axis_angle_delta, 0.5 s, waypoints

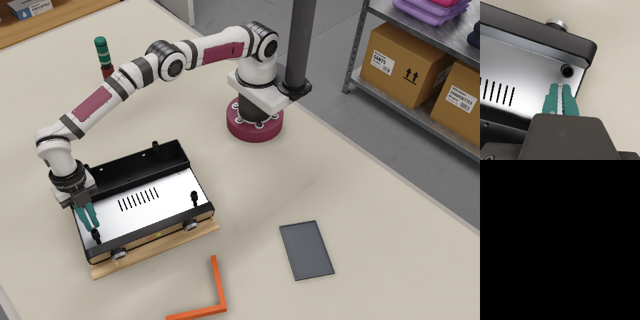R 566 60 89, 1 15 -99, 100 -4 0, 6. Camera 692 695 970, -44 -48 -76, -75 66 1

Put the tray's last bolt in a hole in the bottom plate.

position: -0.2 -0.3 -1.1; rotation: -0.62 -0.73 0.31 1.8; gripper: 0.0
